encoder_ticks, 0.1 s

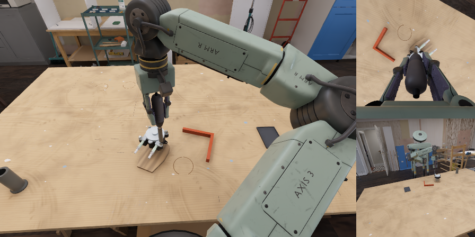R joints 56 109 -65 114 -62 103 -137, 615 38 224, 0 1 -100, -37 93 1, 31. Torso joints 582. Base. Camera 239 -3 557, 73 -3 -68, -4 -100 0
2689,3283,1305,3341,1338,3226,488,31,582,0,0,2048

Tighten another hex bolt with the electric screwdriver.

2673,3297,1293,3283,1331,3236,449,15,580,0,0,2048
